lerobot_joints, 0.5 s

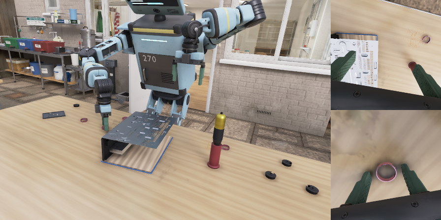R joints 92 14 -97 73 -105 74 -78, 521 -57 17, 0 0 -100, 64 77 0, 58. L joints -14 124 35 120 112 -72 47, 410 322 290, 1 0 -100, 0 100 0, 110. Torso joints 452. Base. Camera 1269 638 480, -85 -41 -35, -45 89 5
{"right_j1.pos": 91.7, "right_j2.pos": 13.9, "right_j3.pos": -96.6, "right_j4.pos": 73.0, "right_j5.pos": -105.2, "right_j6.pos": 74.4, "right_j7.pos": -77.8, "right_grip.pos": 53, "left_j1.pos": -14.2, "left_j2.pos": 124.3, "left_j3.pos": 35.1, "left_j4.pos": 119.8, "left_j5.pos": 112.0, "left_j6.pos": -72.5, "left_j7.pos": 46.6, "left_grip.pos": 100, "t1.pos": 452.1, "forward.pos": 0.0, "left.pos": 0.0, "turn_left.pos": 0.0}

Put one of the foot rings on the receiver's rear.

{"right_j1.pos": 91.5, "right_j2.pos": 13.8, "right_j3.pos": -96.7, "right_j4.pos": 72.6, "right_j5.pos": -105.3, "right_j6.pos": 74.2, "right_j7.pos": -77.9, "right_grip.pos": 16, "left_j1.pos": -14.2, "left_j2.pos": 124.3, "left_j3.pos": 35.1, "left_j4.pos": 119.8, "left_j5.pos": 112.0, "left_j6.pos": -72.5, "left_j7.pos": 46.7, "left_grip.pos": 100, "t1.pos": 452.1, "forward.pos": 0.0, "left.pos": 0.0, "turn_left.pos": 0.0}
